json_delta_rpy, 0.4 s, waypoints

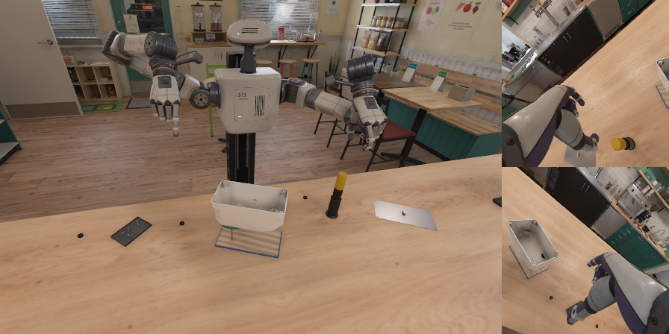R 474 -325 385, 0 0 -100, 100 0 0, 72, tips 15 -12 123, 15 105 124, 6 44 74, -10 40 66, -22 39 60. L 623 207 343, 0 0 -100, -100 5 0, 42, tips 15 -6 121, 16 -83 118, 6 -44 74, -10 -40 66, -22 -39 60. Base. Camera 1192 -284 687, -81 22 -55, 25 97 2

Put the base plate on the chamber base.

{"right": {"position": {"x": -0.6, "y": 0.3, "z": -1.4}, "rotation": {"roll": 0.0, "pitch": 0.1, "yaw": 0.0}, "thumb": {"thumb_x": -0.2, "thumb_y": 0.4, "thumb_z": 0.1}, "index": {"index_x": -0.1, "index_y": 0.2, "index_z": 0.5}, "middle": {"middle_x": 0.0, "middle_y": 0.0, "middle_z": -0.1}, "ring": {"ring_x": 0.0, "ring_y": 0.1, "ring_z": -0.1}, "little": {"little_x": 0.1, "little_y": 0.0, "little_z": -0.1}}, "left": {"position": {"x": 4.3, "y": 68.4, "z": -66.1}, "rotation": {"roll": -0.2, "pitch": 0.2, "yaw": -6.9}, "grip": 0.28, "thumb": {"thumb_x": -0.5, "thumb_y": -9.0, "thumb_z": -11.8}, "index": {"index_x": -0.2, "index_y": 6.0, "index_z": -9.2}, "middle": {"middle_x": 0.0, "middle_y": 0.1, "middle_z": 0.7}, "ring": {"ring_x": 0.0, "ring_y": 0.0, "ring_z": 0.5}, "little": {"little_x": 0.2, "little_y": 0.0, "little_z": -0.1}}}
